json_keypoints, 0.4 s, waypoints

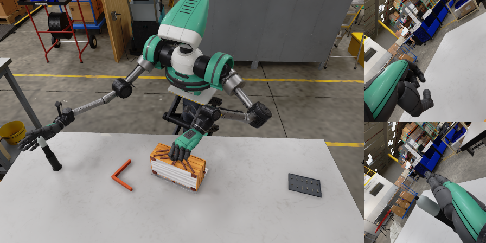R 817 -314 203, 64 77 0, 77 -64 0, 29, tips 56 104 74, 26 143 97, 4 153 102, -18 145 98, -40 123 85. L 609 309 292, 37 0 -93, -90 26 -36, 8, tips 18 -31 107, 18 -64 108, 7 -44 74, -10 -41 66, -21 -39 59. Base. Camera 1087 646 1053, -60 -40 -69, -54 84 -1
{"right": {"points": [739.4, -405.4, 203.3, 797.8, -297.7, 203.3, 835.4, -329.3, 203.2], "thumb": [55.6, 104.0, 74.5], "index": [26.4, 143.1, 97.2], "middle": [4.5, 153.1, 101.9], "ring": [-17.9, 144.9, 97.8], "little": [-40.3, 123.0, 85.1]}, "left": {"points": [564.1, 309.1, 403.0, 596.3, 312.9, 286.6, 621.3, 305.5, 296.7], "thumb": [18.0, -30.8, 106.7], "index": [18.1, -63.7, 107.6], "middle": [6.7, -43.6, 73.9], "ring": [-9.9, -40.7, 65.6], "little": [-21.4, -39.4, 59.3]}, "base": [0.0, 0.0, 0.000]}

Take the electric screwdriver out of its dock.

{"right": {"points": [746.2, -372.6, 203.4, 805.0, -265.2, 203.1, 841.8, -296.1, 203.1], "thumb": [55.6, 104.0, 74.0], "index": [26.6, 142.5, 97.7], "ring": [-18.0, 145.0, 97.6], "little": [-40.2, 122.6, 85.3]}, "left": {"points": [564.1, 309.0, 403.0, 596.6, 312.7, 286.8, 621.1, 305.5, 296.6], "thumb": [18.1, -30.4, 107.5], "index": [18.0, -63.2, 107.5], "middle": [6.7, -43.6, 74.0], "ring": [-9.9, -40.7, 65.2], "little": [-20.7, -38.9, 59.5]}}
